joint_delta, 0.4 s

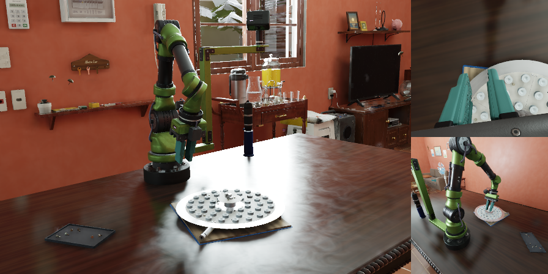R joints 7 8 -10 119 -28 83 -36, 253 -96 905, -30 0 -95, 5 100 -1, 24. Camera 1256 -786 1228, -77 60 -21, 62 79 -3

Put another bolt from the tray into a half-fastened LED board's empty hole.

R604572444450544391383500
